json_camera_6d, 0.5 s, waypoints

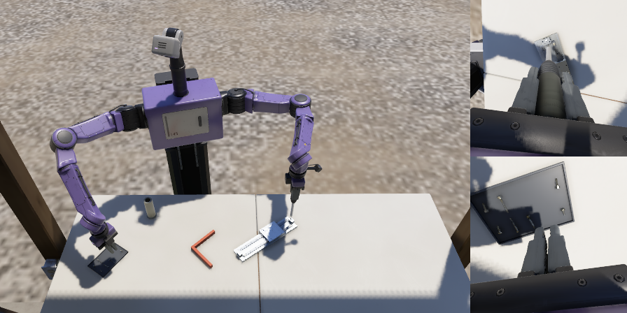R -516 388 1642, 14 69 71, 63 -61 48, 8. L 250 156 1648, 1 72 70, 6 70 -72, 29. Base. Camera 1486, -2 -72 -70
{"right": {"position": [-0.516, 0.388, 1.642], "rotation": [-0.766, -0.378, 0.520, 0.628, -0.613, 0.479], "gripper": 0.008}, "left": {"position": [0.250, 0.156, 1.648], "rotation": [0.998, -0.050, 0.035, 0.060, 0.695, -0.716], "gripper": 0.029}, "base": [0.000, 0.000, 0.000]}

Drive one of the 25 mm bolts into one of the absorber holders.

{"right": {"position": [-0.576, 0.428, 1.648], "rotation": [-0.823, -0.316, 0.472, 0.561, -0.586, 0.585], "gripper": 0.009}, "left": {"position": [0.255, 0.159, 1.650], "rotation": [0.998, -0.053, 0.033, 0.060, 0.694, -0.717], "gripper": 0.000}, "base": [0.000, 0.000, 0.000]}
